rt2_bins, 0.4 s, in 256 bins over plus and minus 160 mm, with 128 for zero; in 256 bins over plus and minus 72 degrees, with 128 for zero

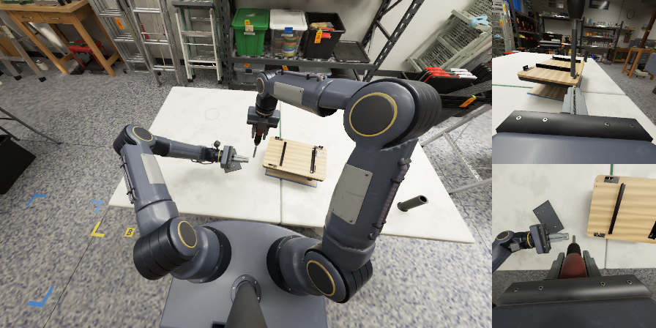R 492 -1 292, -3 9 -100, -1 -100 -9, 35. L 485 48 115, 0 -99 -10, -100 0 0, 2. Base. Camera 42 8 798, 52 5 -85, 10 -100 0

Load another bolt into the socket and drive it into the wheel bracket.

0 128 156 131 121 127 128 254 128 128 128 128 128 128 254 128 128 128
